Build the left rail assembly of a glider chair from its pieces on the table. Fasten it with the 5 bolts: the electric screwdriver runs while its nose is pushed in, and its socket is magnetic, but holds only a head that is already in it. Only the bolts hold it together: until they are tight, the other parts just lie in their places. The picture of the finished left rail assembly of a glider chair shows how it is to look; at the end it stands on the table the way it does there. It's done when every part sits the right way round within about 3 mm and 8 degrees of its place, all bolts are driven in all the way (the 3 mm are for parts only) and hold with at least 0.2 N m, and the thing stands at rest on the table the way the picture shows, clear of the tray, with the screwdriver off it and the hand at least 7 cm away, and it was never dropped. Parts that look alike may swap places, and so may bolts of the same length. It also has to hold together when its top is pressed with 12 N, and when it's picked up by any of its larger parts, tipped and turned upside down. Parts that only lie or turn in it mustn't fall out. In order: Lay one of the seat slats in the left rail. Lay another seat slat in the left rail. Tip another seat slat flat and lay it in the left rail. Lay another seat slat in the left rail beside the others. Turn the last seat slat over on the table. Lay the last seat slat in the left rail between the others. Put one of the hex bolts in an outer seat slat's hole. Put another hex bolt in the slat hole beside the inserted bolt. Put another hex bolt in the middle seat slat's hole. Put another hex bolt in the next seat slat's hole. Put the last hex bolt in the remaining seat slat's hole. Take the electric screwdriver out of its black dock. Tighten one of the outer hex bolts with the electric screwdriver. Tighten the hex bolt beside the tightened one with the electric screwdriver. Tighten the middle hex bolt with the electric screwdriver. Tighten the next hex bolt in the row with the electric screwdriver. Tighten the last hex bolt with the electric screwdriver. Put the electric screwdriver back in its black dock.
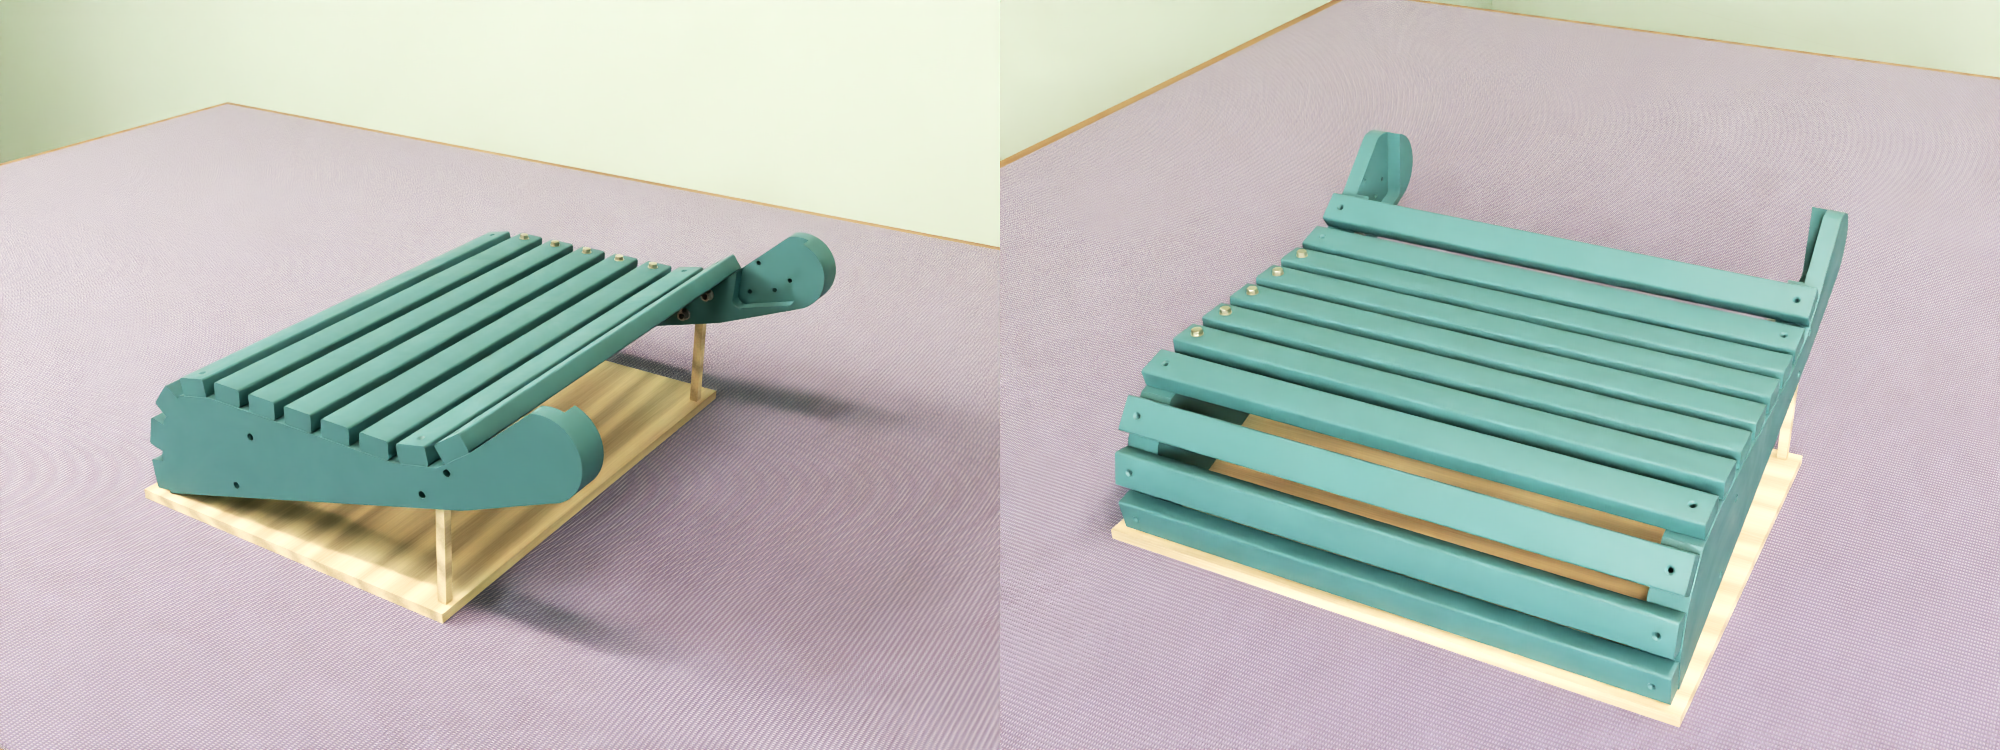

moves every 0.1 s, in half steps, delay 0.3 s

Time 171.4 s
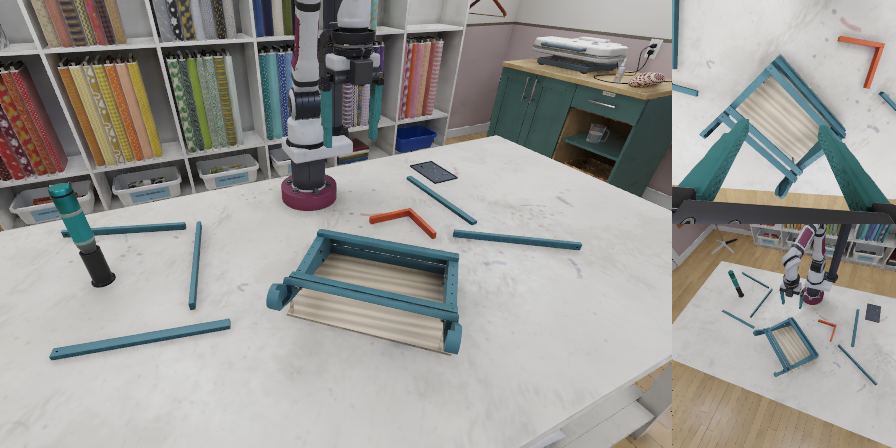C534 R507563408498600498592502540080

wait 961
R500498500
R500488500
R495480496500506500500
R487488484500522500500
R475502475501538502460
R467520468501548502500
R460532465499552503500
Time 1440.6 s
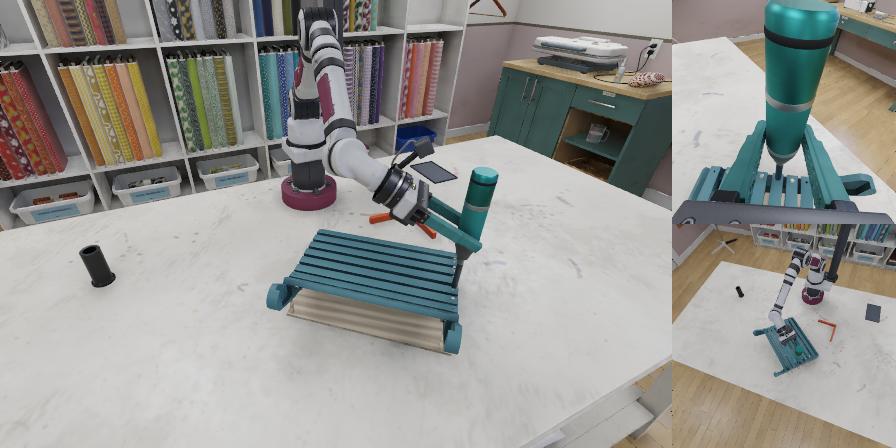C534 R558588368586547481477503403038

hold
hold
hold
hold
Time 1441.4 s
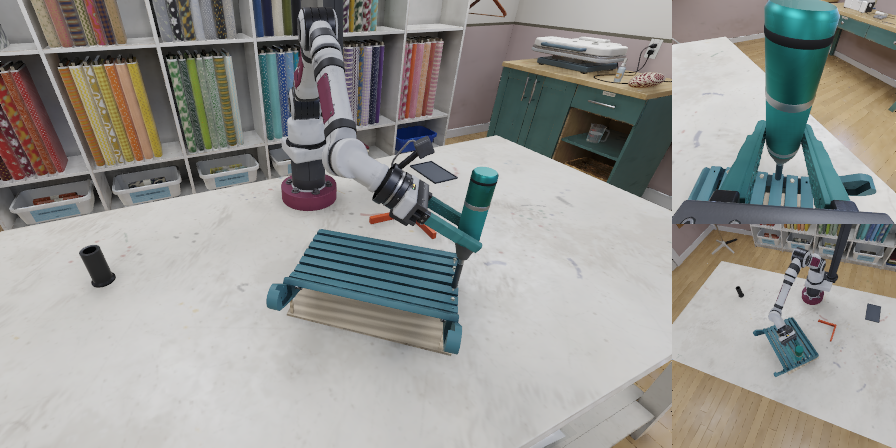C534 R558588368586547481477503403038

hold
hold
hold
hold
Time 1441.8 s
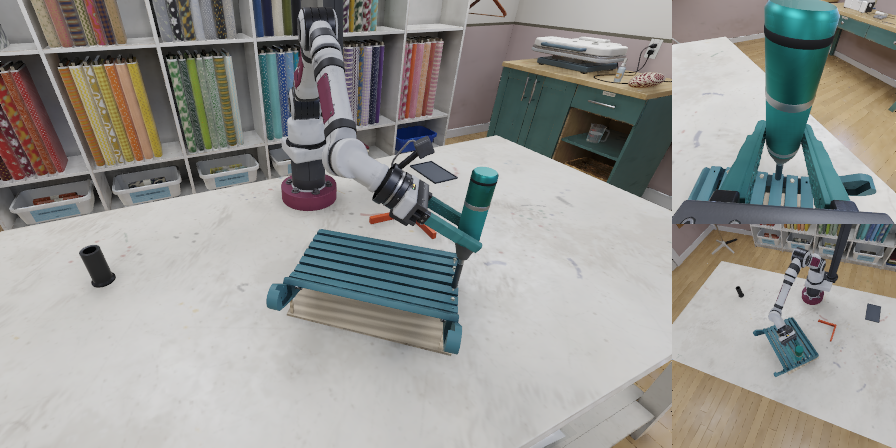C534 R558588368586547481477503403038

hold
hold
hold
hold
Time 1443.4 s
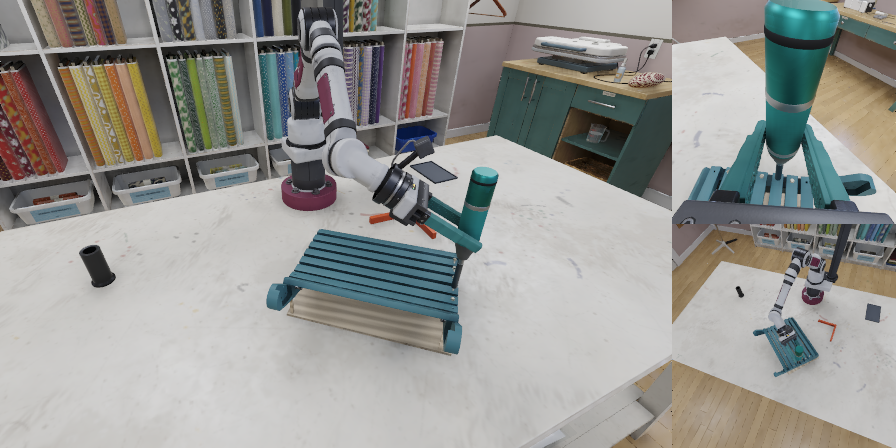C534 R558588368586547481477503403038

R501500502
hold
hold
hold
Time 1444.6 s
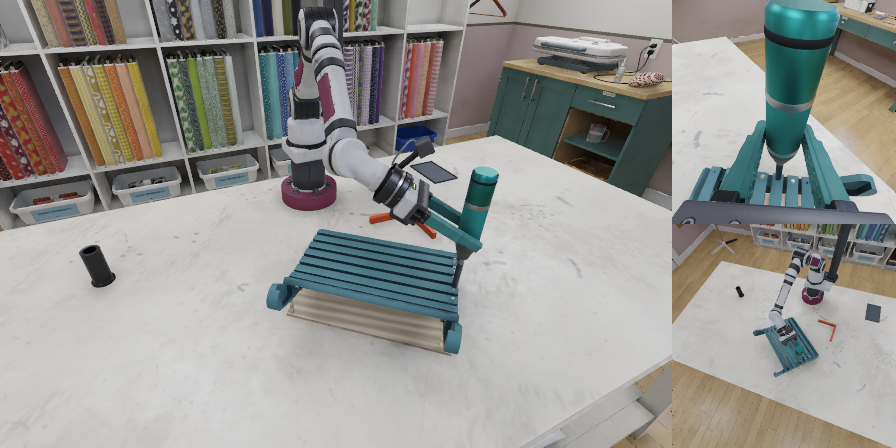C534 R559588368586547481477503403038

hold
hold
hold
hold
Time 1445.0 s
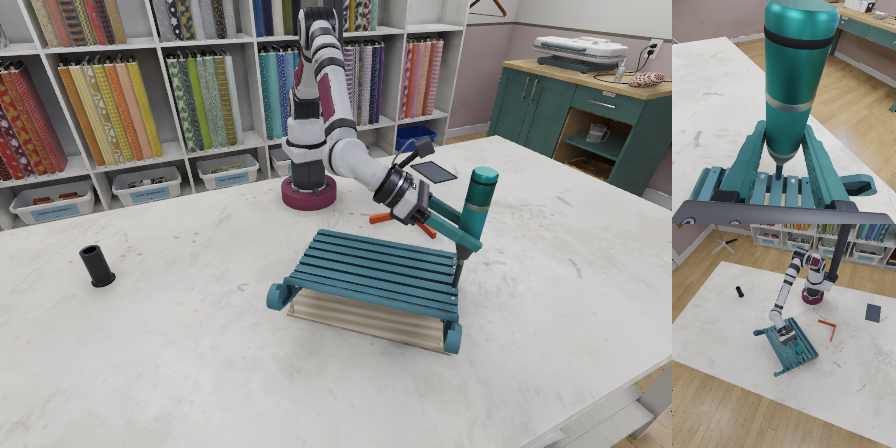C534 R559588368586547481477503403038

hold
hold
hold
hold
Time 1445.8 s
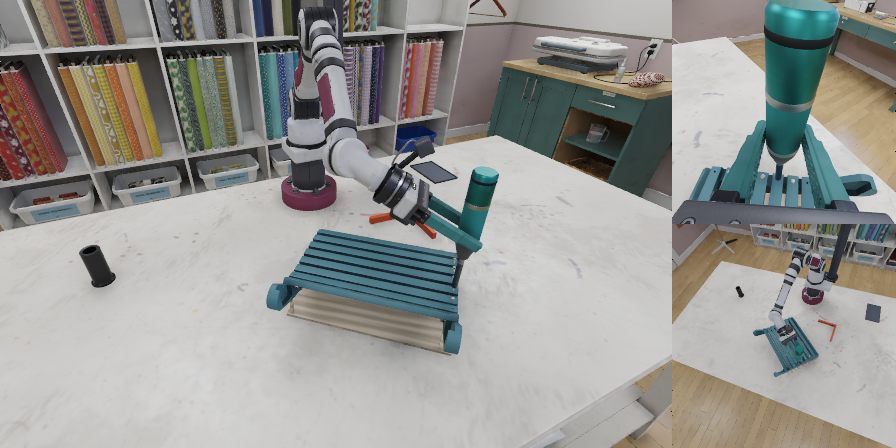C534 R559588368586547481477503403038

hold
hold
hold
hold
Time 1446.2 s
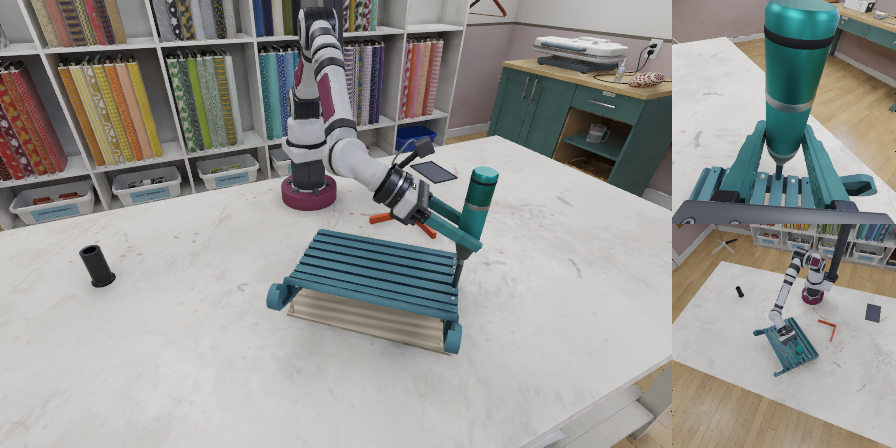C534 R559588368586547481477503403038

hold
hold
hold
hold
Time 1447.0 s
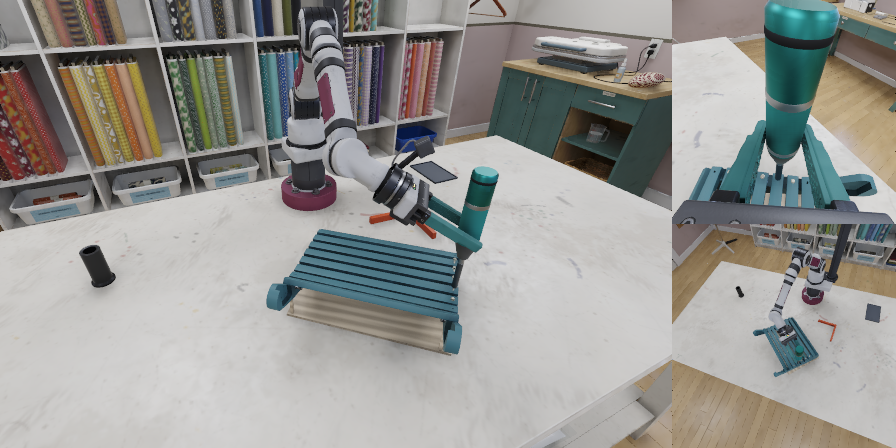C534 R559588368586547481477503403038

hold
hold
hold
hold
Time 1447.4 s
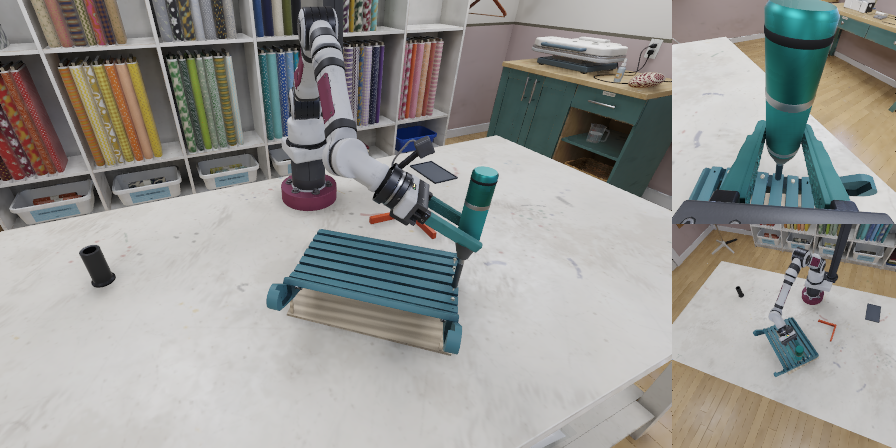C534 R559588368586547481477503403038

hold
hold
hold
hold
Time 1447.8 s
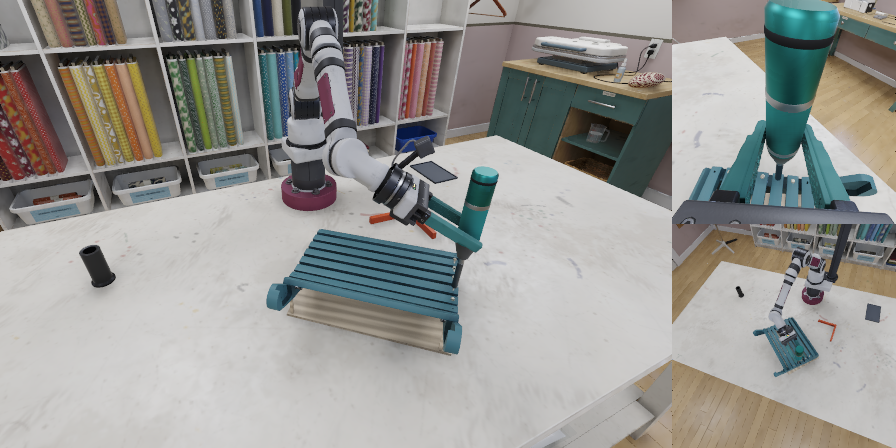C534 R559588368586547481477503403038

hold
hold
hold
hold
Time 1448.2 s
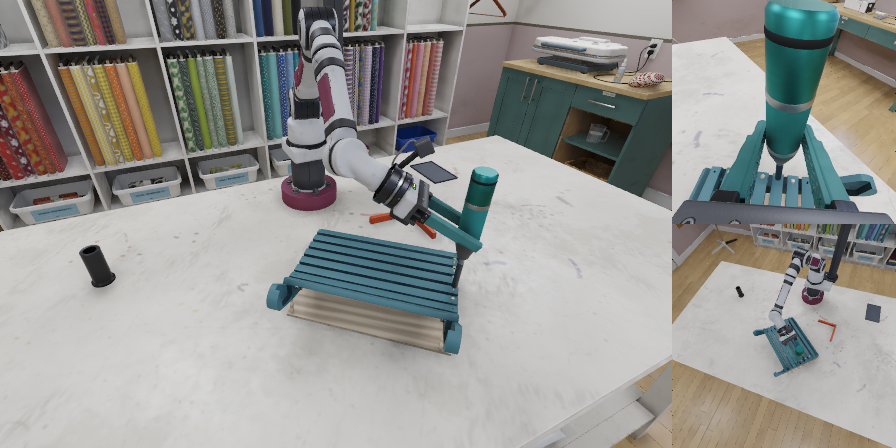C534 R559588368586547481477503403038

hold
hold
hold
hold
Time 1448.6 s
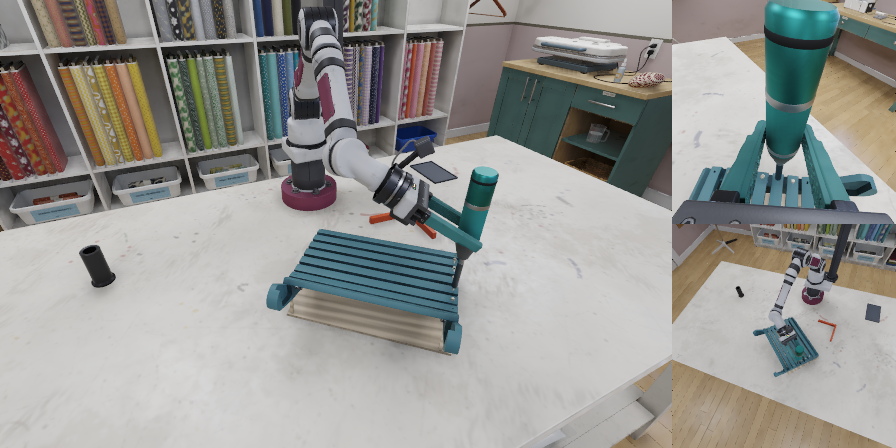C534 R559588368586547481477503403038

hold
hold
hold
hold
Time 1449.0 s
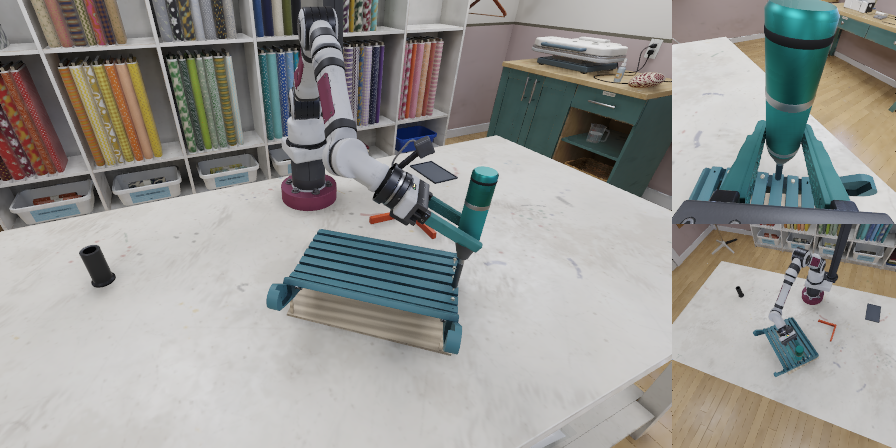C534 R559588368586547481477503403038

hold
hold
hold
hold
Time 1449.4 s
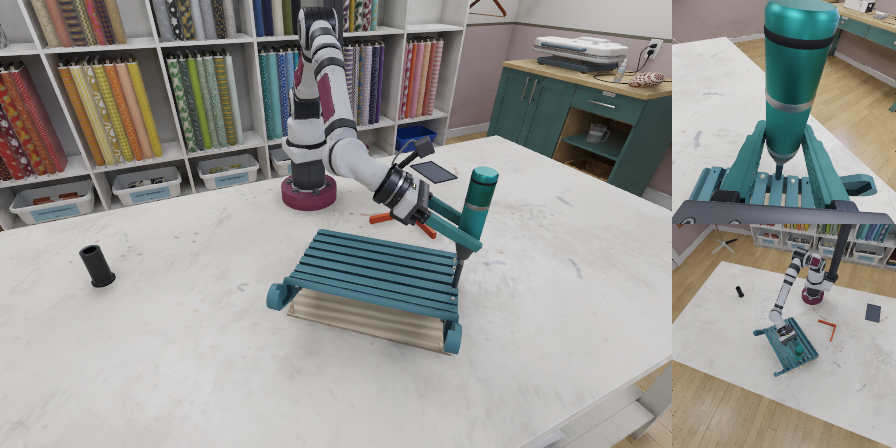C534 R559588368586547481477503403038

hold
hold
hold
hold
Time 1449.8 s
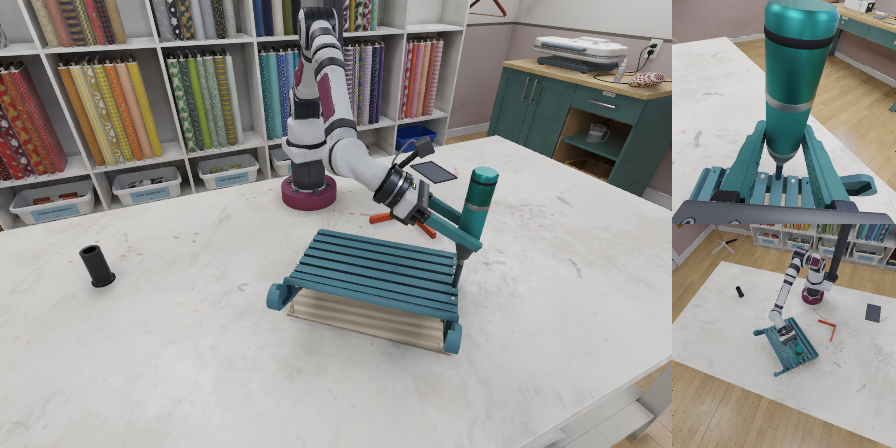C534 R559588368586547481477503403038

hold
hold
hold
hold
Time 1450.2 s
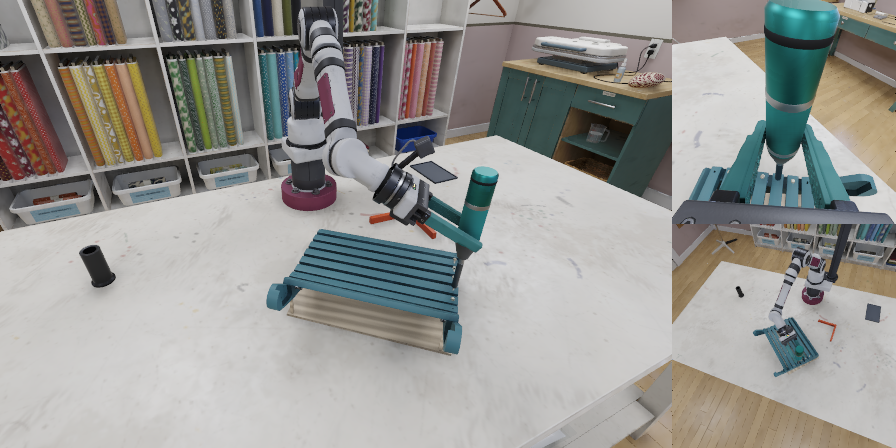C534 R559588368586547481477503403038

hold
hold
hold
hold
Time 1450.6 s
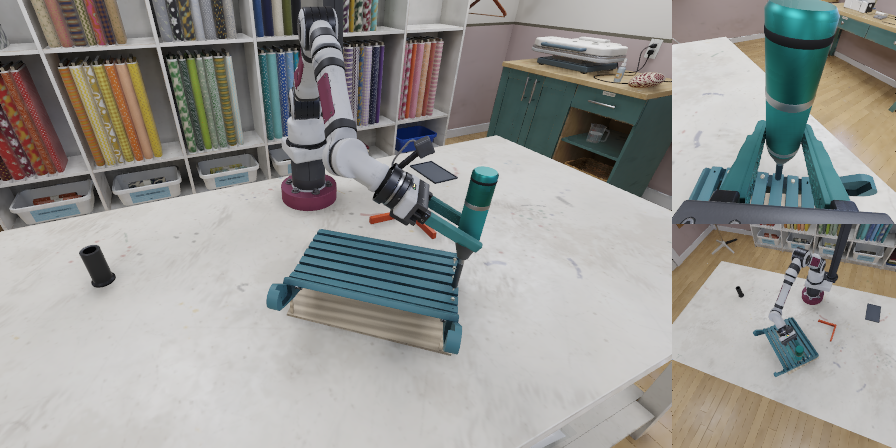C534 R559588368586547481477503403038

hold
hold
hold
hold
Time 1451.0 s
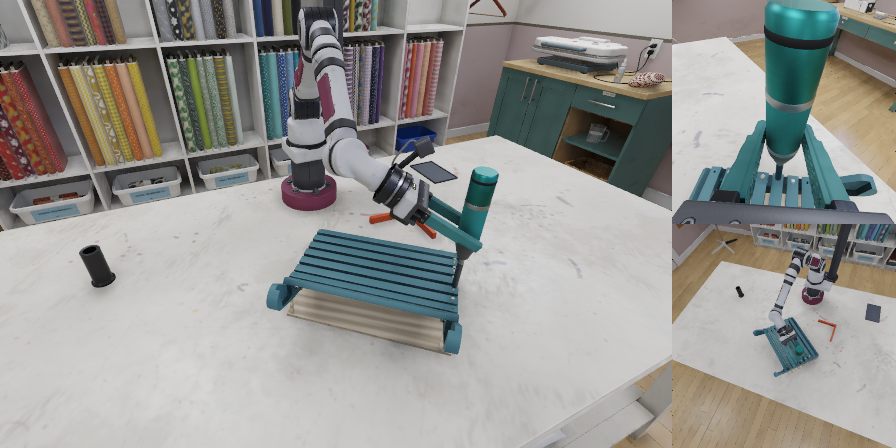C534 R559588368586547481477503403038

hold
hold
hold
hold
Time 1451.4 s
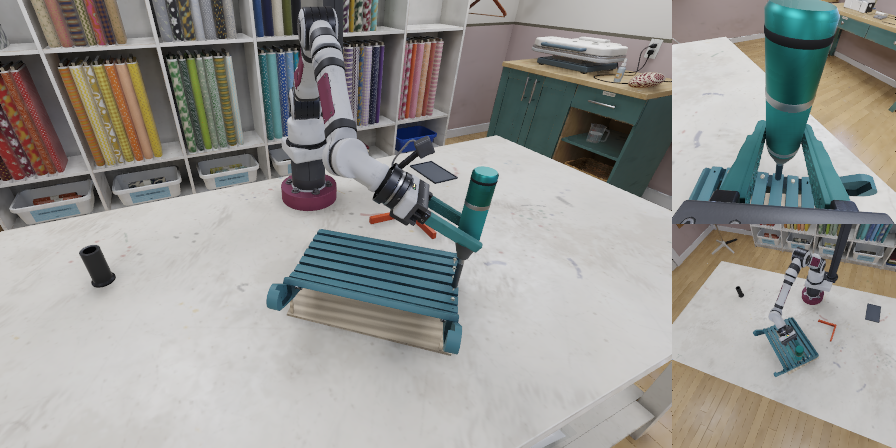C534 R559588368586547481477503403038

hold
hold
hold
hold
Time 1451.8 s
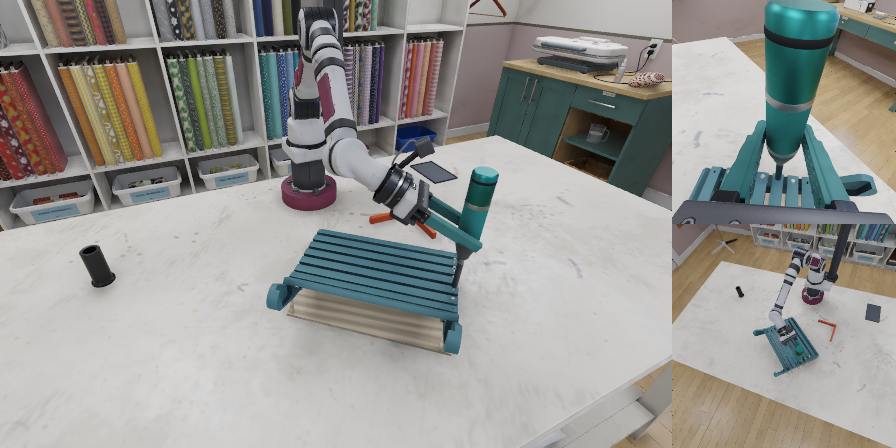C534 R559588368586547481477503403038

R500502500
R500504500
R500504500
R500506500
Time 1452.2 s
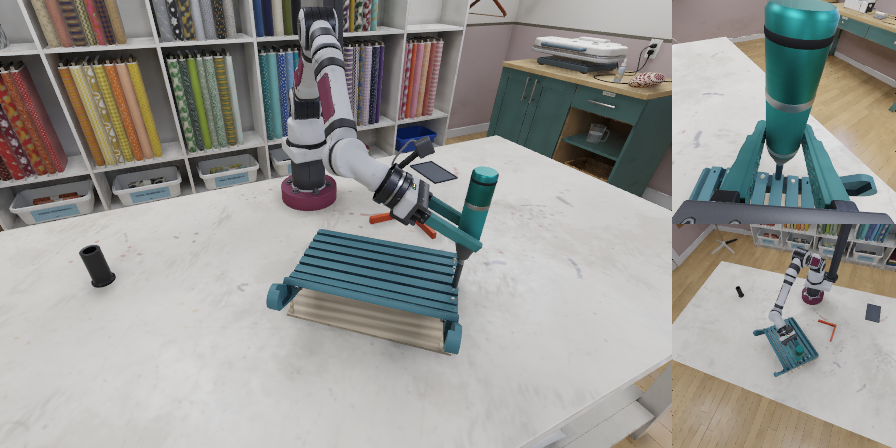C534 R559588368586547481477503403038

hold
R500506500
hold
hold
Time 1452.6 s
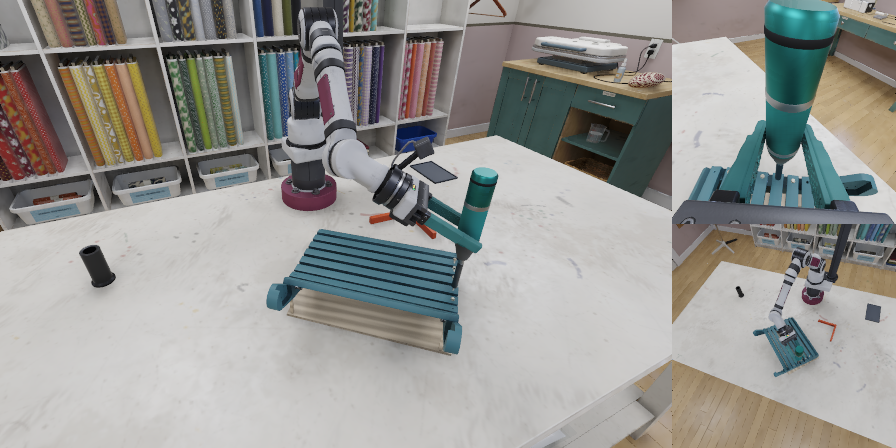C534 R559589368586547481477503403038

R503504501
hold
hold
R502504499
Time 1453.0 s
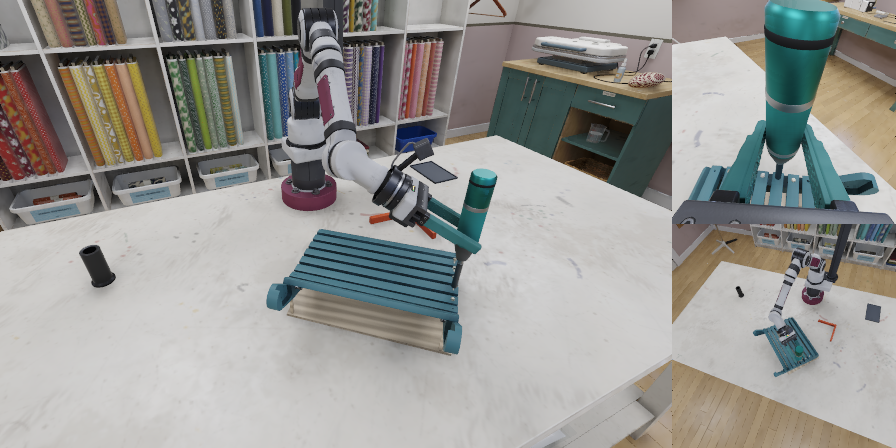C534 R558589368586547482477503403038

hold
R500506500
R500506500499500498500
hold
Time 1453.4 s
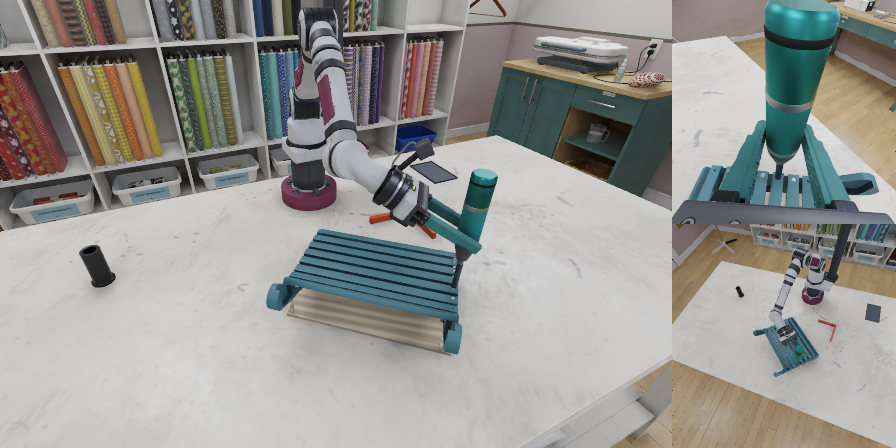C534 R559589368586548481477503403038

hold
hold
hold
hold
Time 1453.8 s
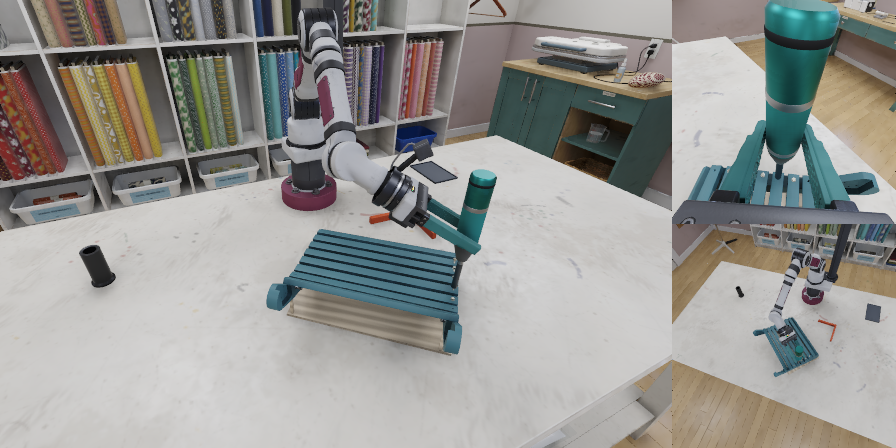C534 R558590368586547481477503403038

hold
hold
hold
R502506499
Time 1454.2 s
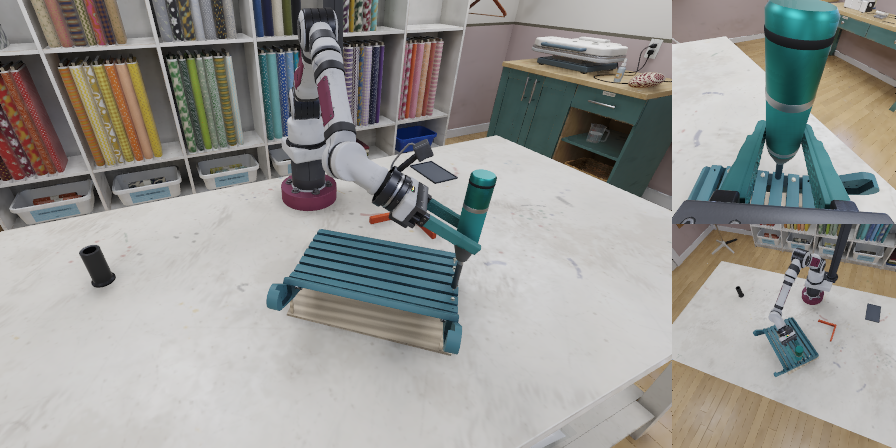C534 R558590368586547481477503403038

hold
hold
hold
hold
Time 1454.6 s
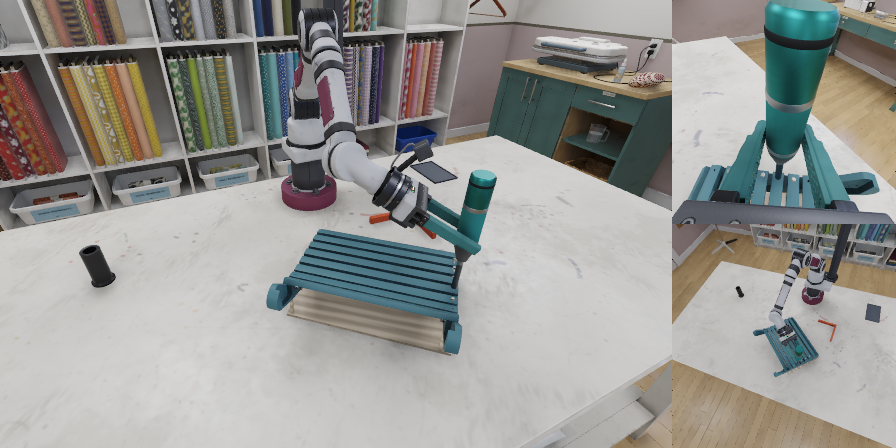C534 R558590368586547481477503403038

hold
hold
hold
R503504501
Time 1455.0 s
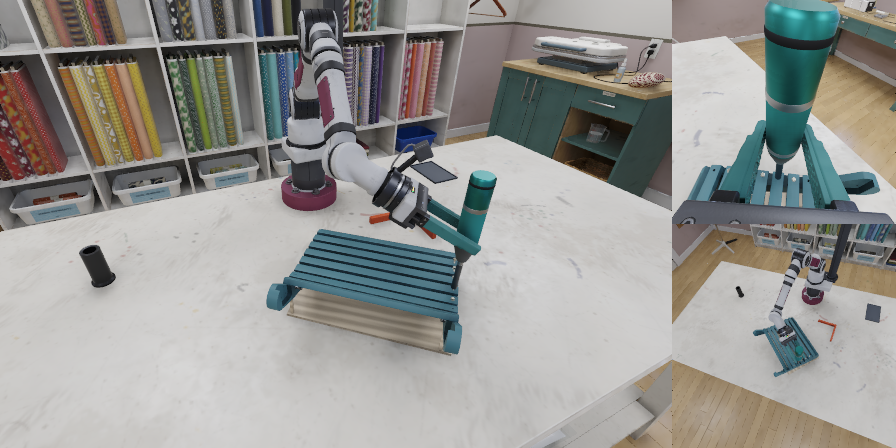C534 R558590368586547482477503403038

hold
hold
R502504499
hold
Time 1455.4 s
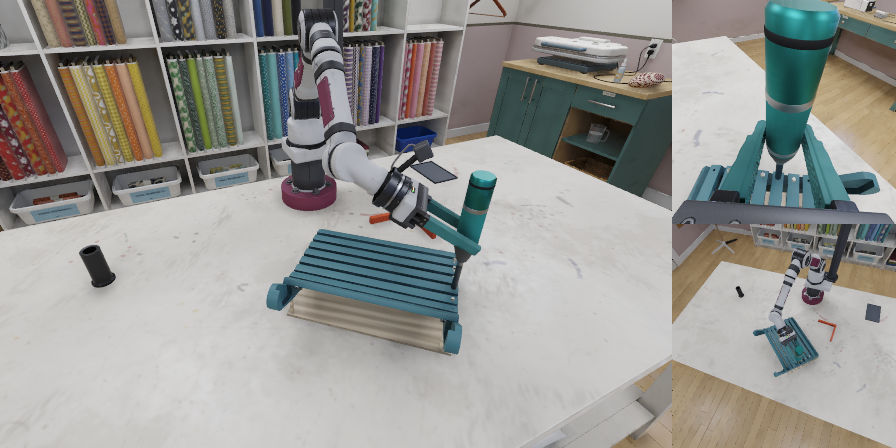C534 R558590368586547481477503403038

hold
R502506499
hold
R500504500
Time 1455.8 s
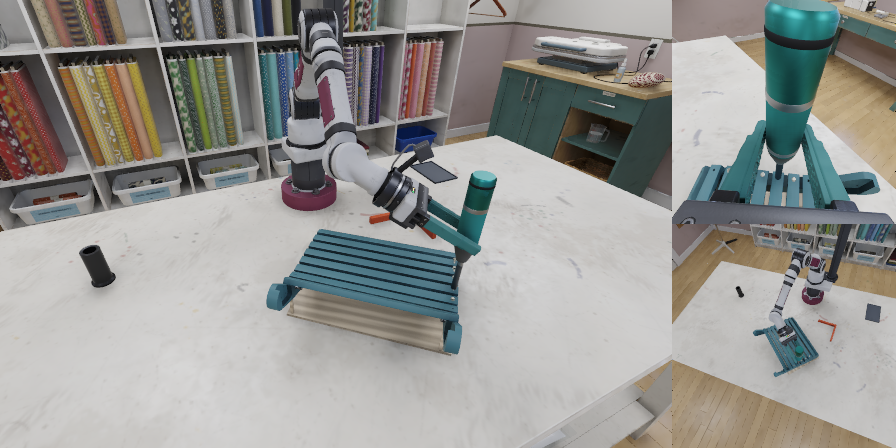C534 R558590368586547481477503403038

hold
hold
hold
R503504501
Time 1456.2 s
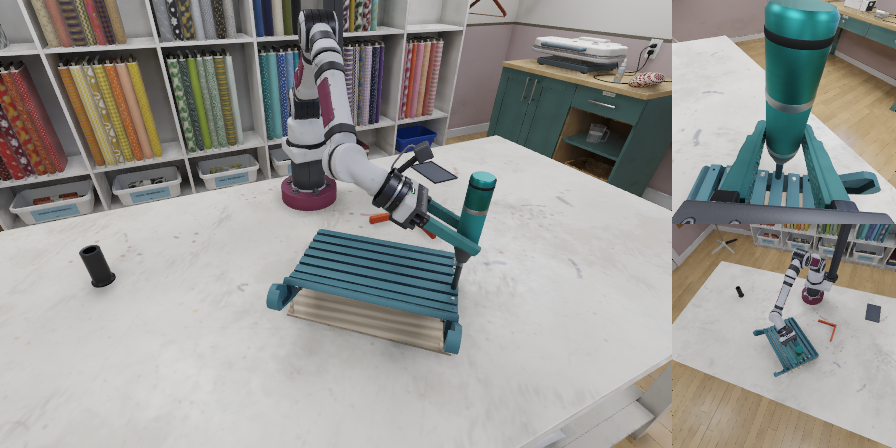C534 R558590368586547481477503403038

hold
R502504499
hold
hold
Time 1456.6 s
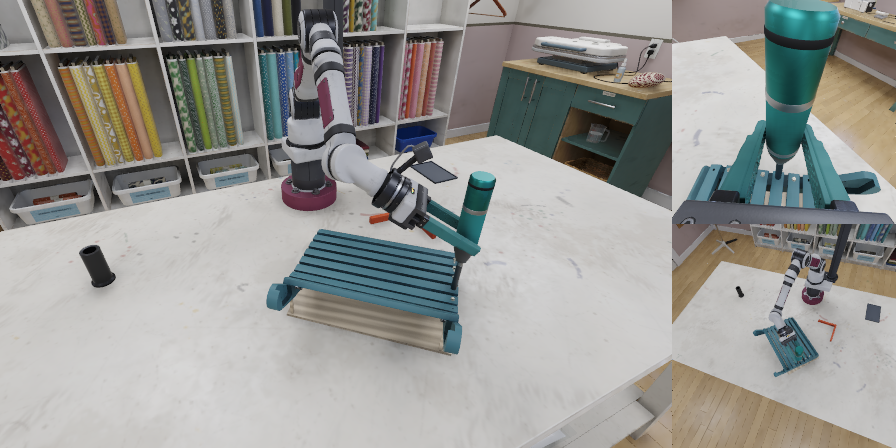C534 R558591368586547481477503403038

R502504499
hold
hold
hold
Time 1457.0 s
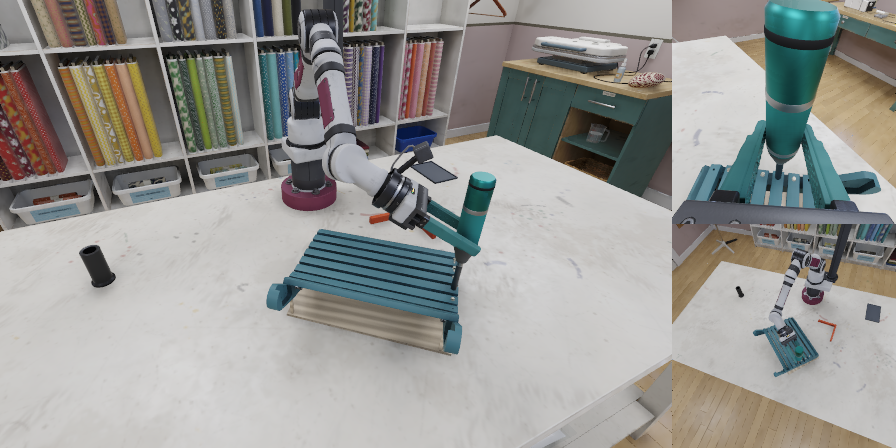C534 R558591368586547481477503403038

R502504499
hold
hold
hold
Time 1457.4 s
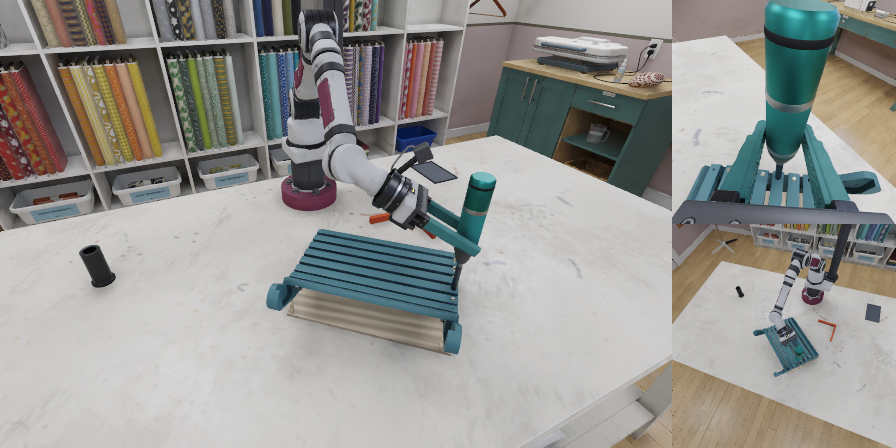C534 R558591368586547482477503403038

hold
hold
hold
hold
